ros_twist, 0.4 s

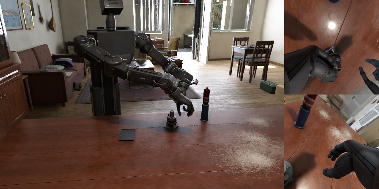R 650 96 121, 0 0 -100, 65 76 0, 30, tips 12 18 105, 20 60 106, 5 61 106, -8 34 55, -18 33 50. L 530 171 131, 49 -87 -4, 5 -2 100, 2, tips 13 -32 105, 20 -47 106, 5 -46 105, -8 -35 52, -18 -33 48. Base. Camera 1358 -646 582, -78 53 -33, 56 83 -1

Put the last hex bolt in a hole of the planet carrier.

right_twist: {linear: {x: 0.000, y: 0.000, z: 0.000}, angular: {x: 0.00, y: 0.00, z: 0.00}}
right_gripper: {position: 0.030}
right_thumb: {thumb_x: 0.000, thumb_y: 0.000, thumb_z: 0.000}
right_index: {index_x: 0.000, index_y: 0.000, index_z: 0.000}
right_middle: {middle_x: 0.000, middle_y: 0.000, middle_z: 0.000}
right_ring: {ring_x: 0.000, ring_y: 0.000, ring_z: 0.000}
right_little: {little_x: 0.000, little_y: 0.000, little_z: 0.000}
left_twist: {linear: {x: 0.029, y: -0.035, z: -0.047}, angular: {x: -0.03, y: 0.05, z: 0.04}}
left_gripper: {position: 0.000}
left_thumb: {thumb_x: 0.000, thumb_y: 0.000, thumb_z: 0.000}
left_index: {index_x: 0.000, index_y: 0.000, index_z: 0.000}
left_middle: {middle_x: 0.000, middle_y: 0.000, middle_z: 0.000}
left_ring: {ring_x: 0.000, ring_y: 0.000, ring_z: 0.000}
left_little: {little_x: 0.000, little_y: 0.000, little_z: 0.000}
cmd_vel: {linear: {x: 0.000, y: 0.000}, angular: {z: 0.000}}
